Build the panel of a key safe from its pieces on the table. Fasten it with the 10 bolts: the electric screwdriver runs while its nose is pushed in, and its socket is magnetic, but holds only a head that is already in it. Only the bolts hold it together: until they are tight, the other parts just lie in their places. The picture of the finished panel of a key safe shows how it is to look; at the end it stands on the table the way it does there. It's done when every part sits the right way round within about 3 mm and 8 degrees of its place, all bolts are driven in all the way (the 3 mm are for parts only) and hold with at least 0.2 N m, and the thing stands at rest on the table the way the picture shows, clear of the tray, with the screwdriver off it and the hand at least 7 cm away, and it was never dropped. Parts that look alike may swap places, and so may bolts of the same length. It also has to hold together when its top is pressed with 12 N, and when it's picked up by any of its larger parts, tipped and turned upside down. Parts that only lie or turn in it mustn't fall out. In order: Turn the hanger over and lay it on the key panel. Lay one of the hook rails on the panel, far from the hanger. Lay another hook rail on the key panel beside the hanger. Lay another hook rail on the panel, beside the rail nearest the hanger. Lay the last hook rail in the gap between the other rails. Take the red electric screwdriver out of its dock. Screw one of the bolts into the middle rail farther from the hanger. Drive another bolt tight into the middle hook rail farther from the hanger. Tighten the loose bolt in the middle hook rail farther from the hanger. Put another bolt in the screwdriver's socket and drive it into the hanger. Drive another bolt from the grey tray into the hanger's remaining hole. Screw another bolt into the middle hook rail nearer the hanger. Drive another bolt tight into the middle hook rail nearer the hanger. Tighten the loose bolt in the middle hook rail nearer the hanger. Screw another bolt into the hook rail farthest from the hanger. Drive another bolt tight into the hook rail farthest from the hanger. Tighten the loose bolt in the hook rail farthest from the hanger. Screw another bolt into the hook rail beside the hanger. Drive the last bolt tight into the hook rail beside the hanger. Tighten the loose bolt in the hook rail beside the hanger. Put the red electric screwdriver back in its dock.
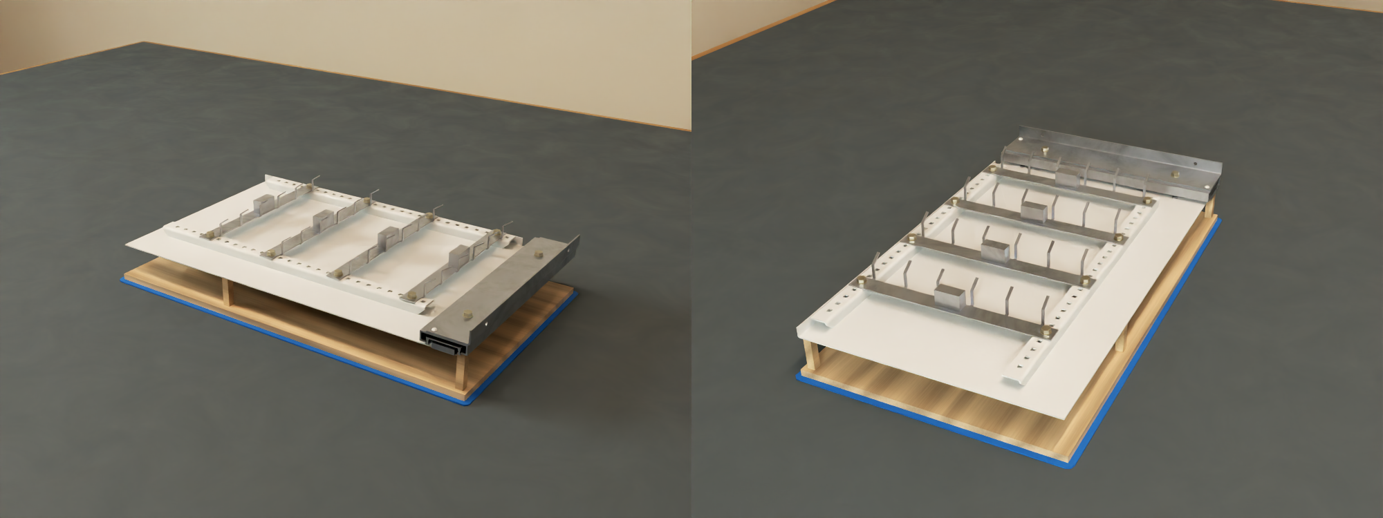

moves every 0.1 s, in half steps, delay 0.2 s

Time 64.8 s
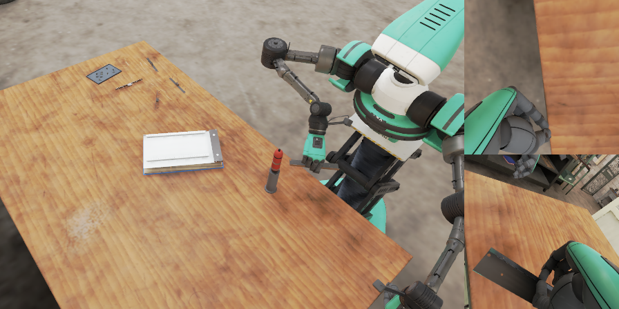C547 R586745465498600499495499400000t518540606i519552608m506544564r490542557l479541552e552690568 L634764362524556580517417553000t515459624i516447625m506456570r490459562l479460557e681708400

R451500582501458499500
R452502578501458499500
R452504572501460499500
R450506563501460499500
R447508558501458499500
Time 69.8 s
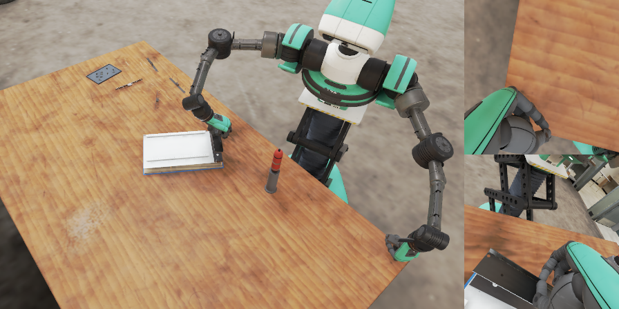C547 R502754510499600500599501512000t517540606i519552608m506544564r490542557l479541552e498693582 L647764404495556583497417556000t515459624i516447625m506456570r490459562l479460557e679708456

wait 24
Ri501497499
hold
hold
hold
Ri500496498
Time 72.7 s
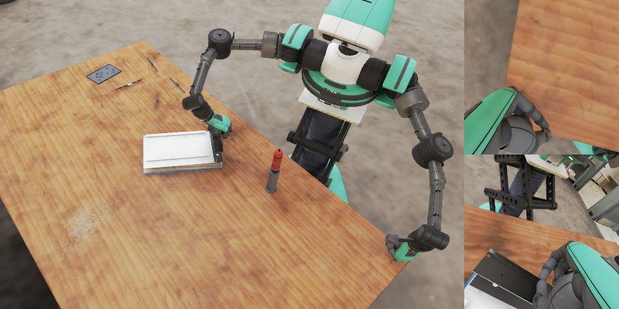C547 R502754510499600500599501512000t518540606i519552608m506544564r490542557l479541552e498693582 L647763404495556583497417556000t515459624i516447625m506456570r490459562l479460557e679708456

hold
hold
hold
hold
hold
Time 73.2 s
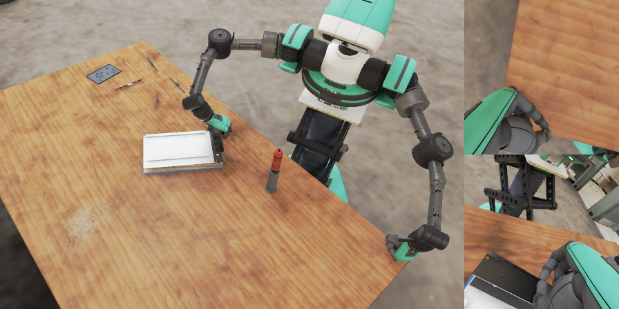C547 R502754510499600500599501512000t517540606i519552608m506544564r490542557l479541552e498693582 L647763404495556583497417556000t515459624i516447625m506456570r490459562l479460557e679708456

hold
hold
Rt501504498
hold
hold
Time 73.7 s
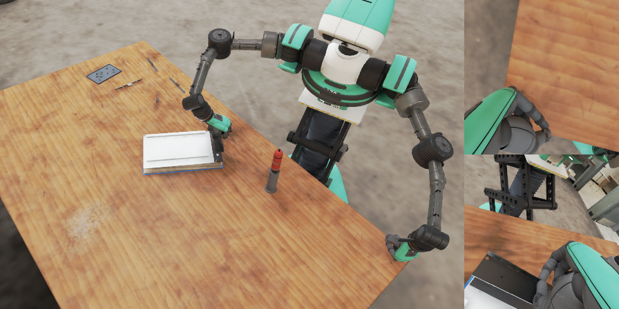C547 R502754510499600500599501512000t517540606i519552608m506544564r490542557l479541552e498693582 L647763404495556583497417556000t515459624i516447625m506456570r490459562l479460557e679708456

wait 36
Ri501496497
hold
R500506500
R501520499501502499500
R502536496501504499500
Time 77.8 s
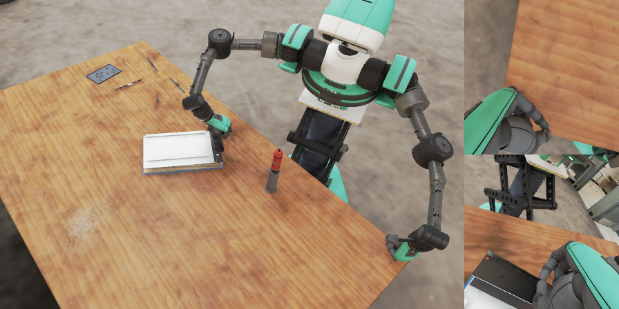C547 R502754510499600500599501512000t517540606i519552608m506544564r490542557l479541552e498693582 L647763404495556583497417556000t515459624i516447625m506456570r490459562l479460557e679708456

R503546494503506500500
R503542494
R503530497
R500514500
hold
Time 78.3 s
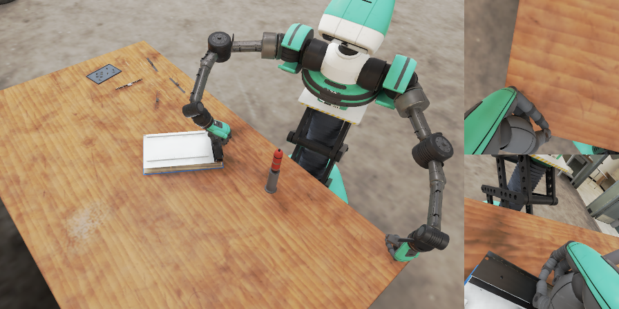C547 R502763509499600502600500509000t517540606i519552608m506544564r490542557l479541552e498696580 L647764404495556583497417556000t515459624i516447625m506456570r490459562l479460557e679708456

hold
hold
hold
hold
hold
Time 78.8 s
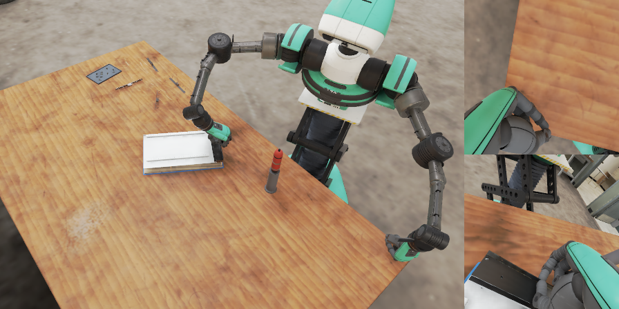C547 R502765509499600501600501509000t517540606i519552608m506544564r490542557l479541552e498697579 L647763404495556583497417556000t515459624i516447625m506456570r490459562l479460557e679708456

hold
hold
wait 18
R501500501501502499500
R503500500
R501502499
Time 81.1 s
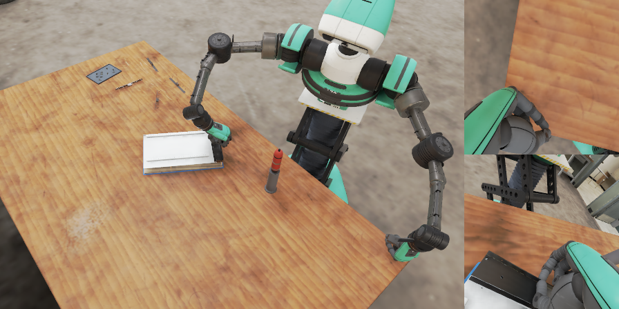C547 R502765509499600501600501509000t517540606i519552608m506544564r490542557l479541552e498697579 L647763404495556583497417556000t515459624i516447625m506456570r490459562l479460557e679708456

R501502499
R500502500
hold
hold
hold
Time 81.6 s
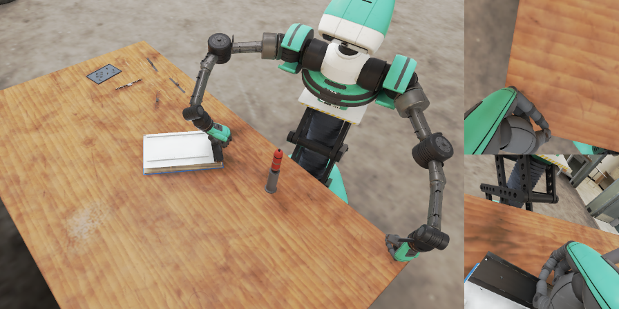C547 R502765509500600502600500508000t517540606i519552608m506544564r490542557l479541552e498697579 L647763404495556583497417556000t515459624i516447625m506456570r490459562l479460557e679708456

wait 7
Rt501502499i501497499
Rt500501500i500499500
Rt500499500i500501500
Rt500498500i500502500
Rt500498500i500503500
Rt500497500i499503500
Rt500494500i499507499m500499502r500500502l500500502
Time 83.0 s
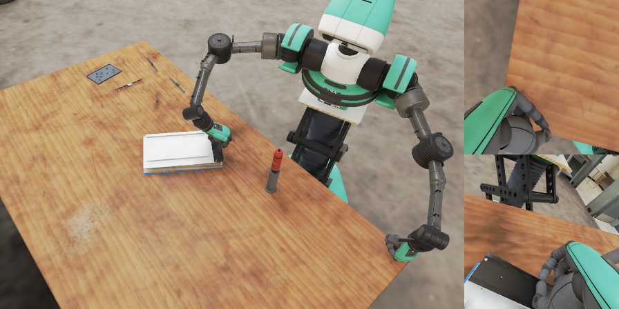C547 R502765509500600502600500508000t518539607i519553608m506544564r490542557l479541552e498697579 L647763404495556583497417556000t515459624i516447625m506456570r490459562l479460557e679708456

Rt500496500m500499506r500499505l500499504 Li500501500
Rm500500506r500498506l500499505
R500500500m500500506r500499505l500499504
Rm500500505r500499504l500499503
Rl500499502
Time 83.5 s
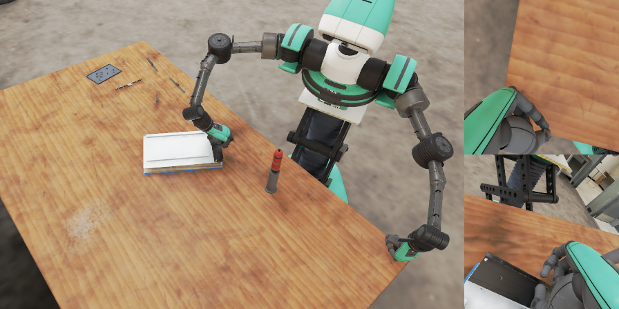C547 R502765509500600502600500508003t518533607i518561607m506543569r490541561l479540556e498697579 L647763404495556583497417556000t515459624i516447625m506456570r490459562l479460557e679708456

R500498500r500500502
R500490500
R500480500
R506466497
R512458489
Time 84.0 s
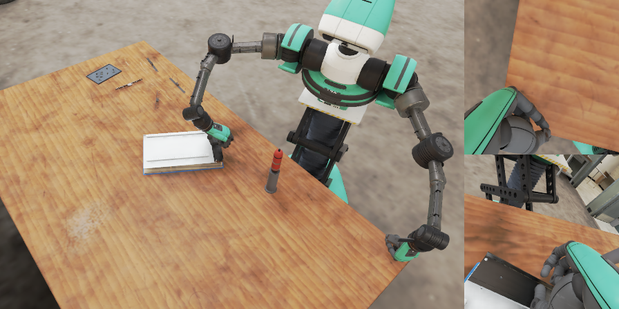C547 R502765509500600502600500508004t518533607i518561608m506543574r490540566l479539559e498697579 L647763404495556583497417556000t515459624i516447625m506456570r490459562l479460557e679708456

R525454474
R534456460e501484475
R534464460
R525474471
hold
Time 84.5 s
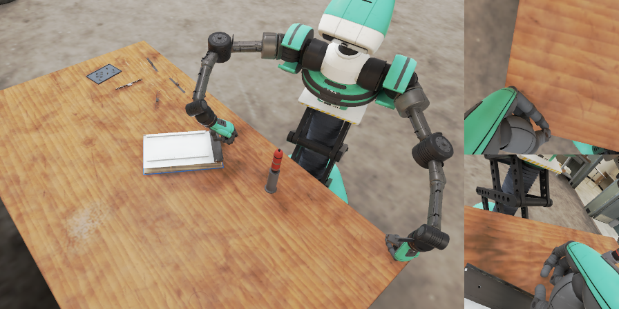C547 R507755504500600502600500508004t518533607i518561608m506543574r490540566l479539559e498694577 L647763404495556583497417556000t515459624i516447625m506456570r490459562l479460557e679708456

R503494497
hold
R500500500
hold
hold
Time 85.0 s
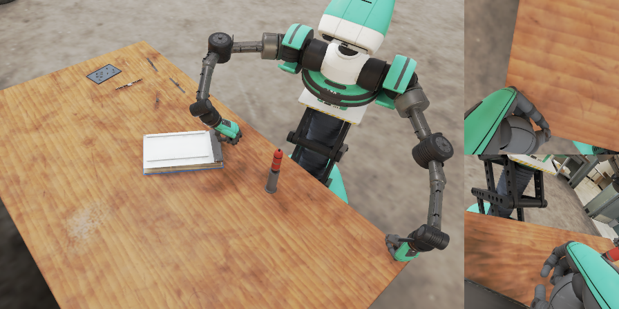C547 R510752500500600502600500508004t518533607i518561608m506543574r490540566l479539559e498693574 L647763404495556583497417556000t515459624i516447625m506456570r490459562l479460557e679708456

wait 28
Ri500500501
Rt500497504i498504506
Rt500485514i496518516
Rt501468518i496534517
Rt499462513i498535510
Rt499470504i501526500
Rt497484498
Rt498493498
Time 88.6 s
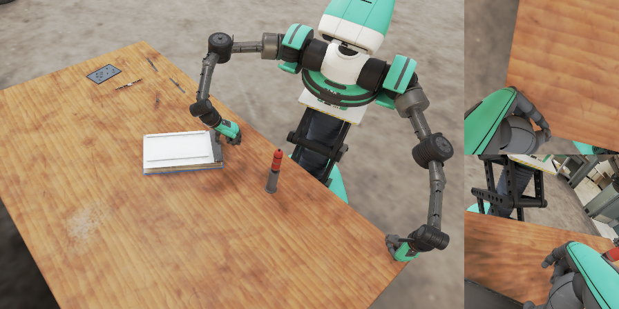C547 R510752500500600502600500508038t518512623i514587626m506543574r490540566l479539559e498693574 L647763404495556583497417556000t515459624i516447625m506456570r490459562l479460557e679708456

hold
hold
Ri500501500
hold
hold
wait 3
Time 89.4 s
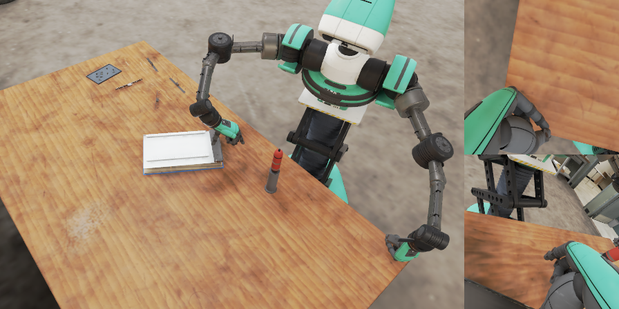C547 R510752500500600502600500508071t515488623i515604624m506543574r490540566l479539559e498693574 L647763404495556583497417556000t515459624i516447625m506456570r490459562l479460557e679708456

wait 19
R500494500t500510501i500495501
R500482500t500515501i500489501
R497470506499504501500t500516501i500488501
R491466522499514501500t500513500i500492499
R477472543500528500500t500513500i500491499
R462488568499542499500t500514500i500489500
R453502585499552499500t500513500i500487500
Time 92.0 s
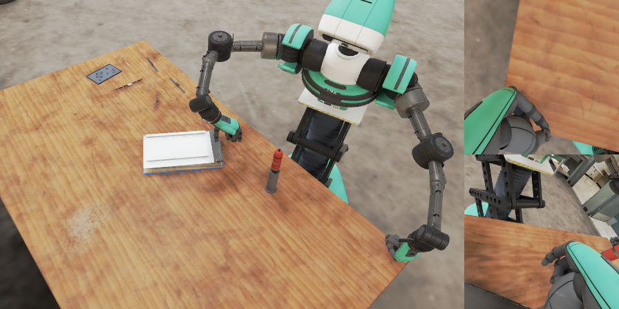C547 R509748501499600501600501506050t515503624i515592626m506543574r490540566l479539559e498692577 L647764404495556583497417556000t515459624i516447625m506456570r490459562l479460557e679708456

R451510595500558500500t500511500i500487500
R451510595500558500500t500509500i500488500
R451510595500558500500t500508500i500488500
R451508595500558500500t500499500i500497500
R449506594500558500500t501508498i501490498m500500499r500500499l500500499
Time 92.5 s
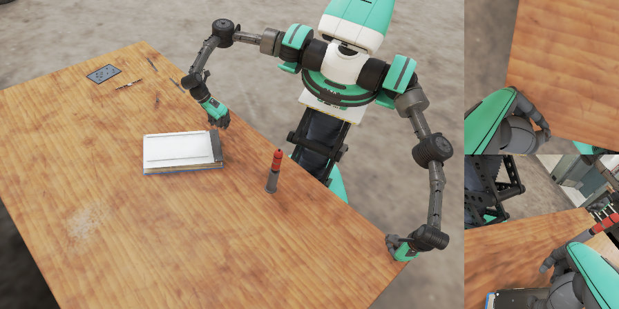C547 R498747522500600501592500461021t515522624i515573625m506543574r490540566l479539559e502693605 L647763404495556583497417556000t515459624i516447625m506456570r490459562l479460557e679708456

R449506594500556500500t502519495i503481494m500500497r500500497l500500498e559508587
R450508593501556499500t503528491i504473490l501500497 Le500498500
R453508590501556499500t502522492i503479492m500500497r500500497e563508570
R453506590501558501500t501513495i501489496m500500497r500500497l501501497
R454510592501558501500t500508497i500493498m500500497r500500497
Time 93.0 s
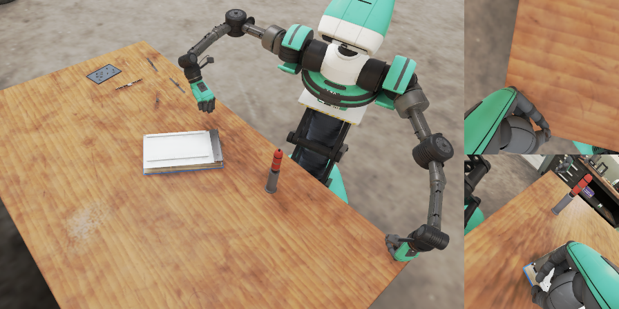C547 R486749546501600501562500421000t517540621i518552621m506543572r490541564l479539557e516694629 L647764404495556583497417555000t515459624i516447625m506456570r490459562l479460557e679709456

R453512590501558501500t499488504i497513504m500499503r500499503l500500502
R452510589501556501500i498513504m500500505r500499503
R452510592501556501500r500499503
R450508593500556500500r500500502l500500502e551502529
R450510593500558500500
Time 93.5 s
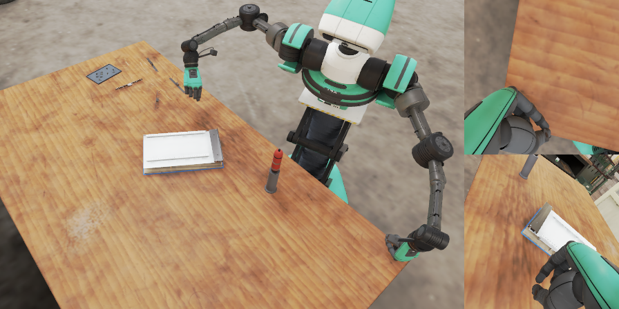C547 R474752568501600501516501401001t515535623i516559624m507543572r490540564l480539557e531693643 L647764404495556583497417556000t515459624i516447625m506456570r490459562l479460557e678708456

R449512592501558501500
R450510593501558501500r500501501l500500501
R450510596501556501500
R449508594501558501500
R449508592501558501500
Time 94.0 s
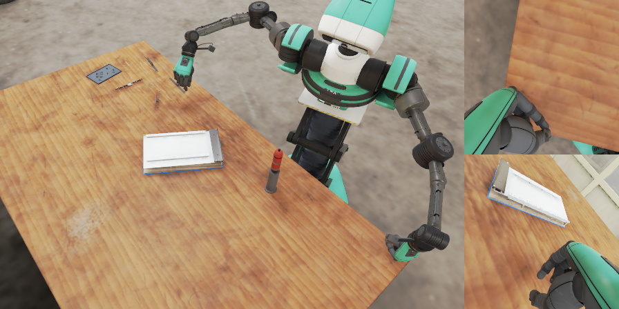C547 R461754592501600501466501406009t515529624i515564625m507544574r490540566l479539559e542693648 L647763404495556583497417556000t515459624i516447625m506456570r490459562l479460557e679708456

R452508589501558501500
R458506581501552501500
R465506565501542501500
R477504543501526501500
R489502521500512500500
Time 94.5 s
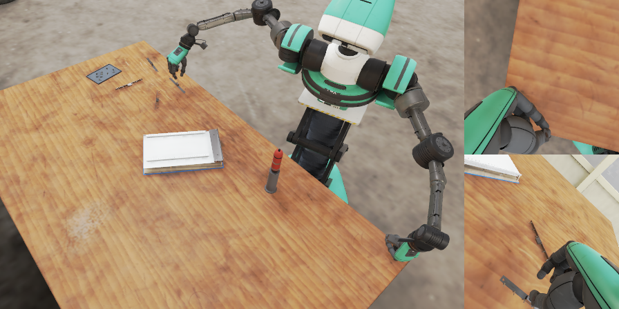C547 R449756614502600501425502434009t515529624i515564625m507544574r490540566l479539560e545689649 L647763404495556583497417556000t515459624i516447625m506456570r490459562l479460557e679708456

hold
hold
hold
hold
hold
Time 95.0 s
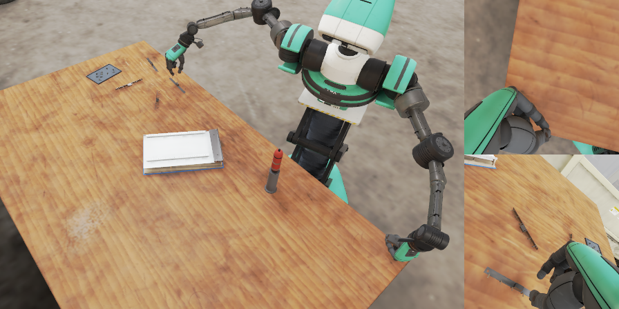C547 R446757620502600500417501444009t515529624i515564625m507544574r490540566l479539560e545688649 L647763404495556583497417556000t515459624i516447625m506456570r490459562l479460557e679708456

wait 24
R500502500
R500512497
R503526494
R505540490
R506550489
R505546490
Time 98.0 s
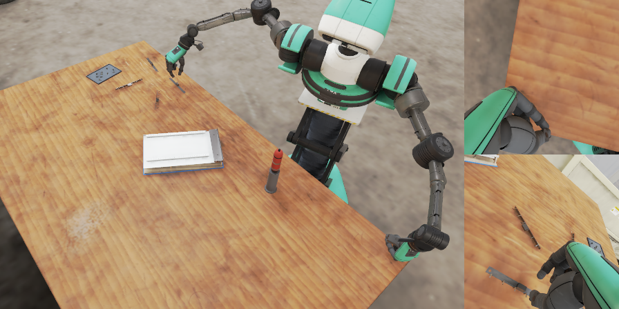C547 R446759620501600500418501443009t515529624i515564625m507544574r490540566l479539560e544689649 L647763404495556583497417556000t515459624i516447625m506456570r490459562l479460557e679708456

R503538494
R501526499
R501516501
R501508501
R500502500
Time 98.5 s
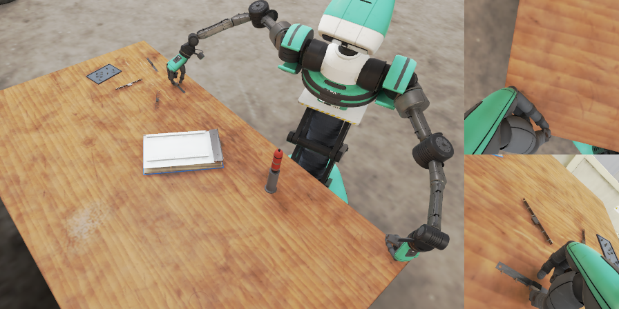C547 R447770618502600500418502443009t515529624i515564625m507544574r490540566l479539560e542692648 L647763404495556583497417556000t515459624i516447625m506456570r490459562l479460557e679708456

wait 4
R500500500
R500502500
hold
hold
R500502500
